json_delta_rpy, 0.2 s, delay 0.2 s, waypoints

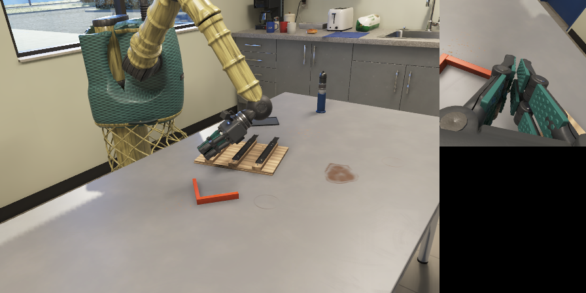R 447 -697 868, -76 -36 -53, -42 91 -1, 6. Base. Camera 678 -1734 1374, -16 89 -42, 99 15 -6

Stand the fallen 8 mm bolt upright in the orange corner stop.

{"arm": {"position": {"x": -1.9, "y": -42.9, "z": -11.5}, "rotation": {"roll": -4.1, "pitch": 8.1, "yaw": 30.0}, "grip": 0.00}}
